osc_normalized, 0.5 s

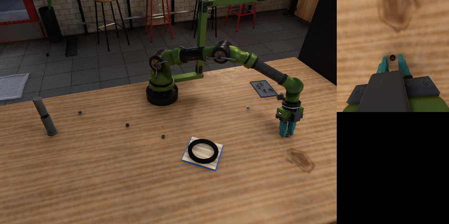R 435 449 17, 23 0 -97, 2 -100 0, 30. Camera 1023 -227 782, -74 19 -65, 26 96 -2

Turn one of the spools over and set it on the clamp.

[0.000, 0.000, -0.005, 0.000, 0.000, 0.000, 0.82]
